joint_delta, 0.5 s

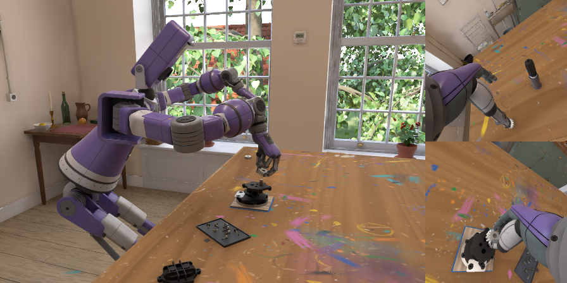R joints 119 48 -77 98 68 -100 83, 560 -230 887, -25 16 -95, 75 -59 -30, 15, tips 16 31 124, 23 62 125, 6 61 125, -10 43 56. L joints 135 68 -80 103 85 -74 22, 561 291 1004, 0 0 -100, -97 26 0, 96, tips 15 11 123, 24 -102 125, 6 -104 125, -10 -40 65. Torso joints 308. Base. Camera 396 -1368 1256, -1 97 -22, 100 1 -1

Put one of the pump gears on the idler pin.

R490472510403555493434485t501519493i498487496m500490496r500499500 L500500500500501500500500t500500500i500498500m500500500r500499500 B500500500
